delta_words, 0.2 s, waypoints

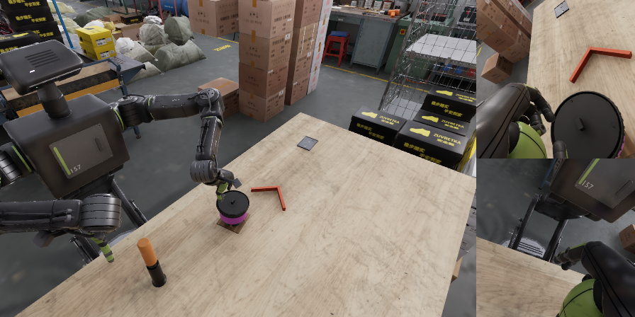R -348 593 381, -6 100 -7, -56 2 83, 92, tips 16 -5 125, 24 102 125, 6 100 125, -9 41 66, -21 39 59. L -52 720 662, -1 100 0, -41 -1 -91, 16, tips 18 -25 106, 17 -68 108, 6 -43 74, -10 -41 66, -21 -39 59. Base. Camera 884, -1 64 77, 100 1 0

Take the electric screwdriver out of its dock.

R right 7 up 1 away 3 tipaway 1 cw 9 tipright 1 close 26t500520502i500491502m500490501r499500498l500500497 L right 0 open 1t500500500i500500500m500500500r500500499l500500500 B500500500
